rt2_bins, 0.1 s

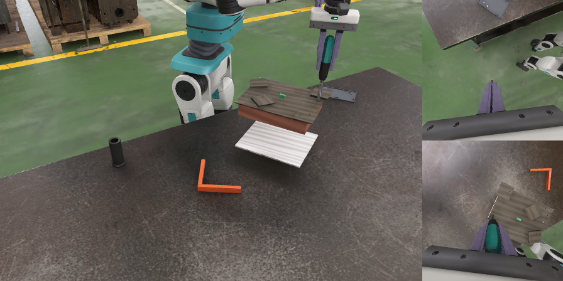R 559 -351 313, 0 0 -100, -98 -17 0, 27. L 399 390 263, -1 1 -100, -76 -65 0, 2. Base. Camera 673 -1458 802, -33 73 -59, 91 41 0

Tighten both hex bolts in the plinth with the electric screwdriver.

0 128 128 128 128 128 146 255 128 128 128 128 128 128 255 128 128 128
